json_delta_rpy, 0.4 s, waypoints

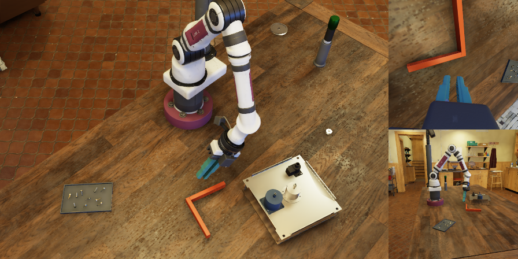R 251 -182 835, -23 -40 -88, -45 -76 47, 11. Camera 673 -657 1880, -42 44 -79, 70 71 2

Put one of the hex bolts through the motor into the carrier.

{"arm": {"position": {"x": -62.8, "y": -78.4, "z": -10.0}, "rotation": {"roll": 1.9, "pitch": 18.4, "yaw": 24.5}}}
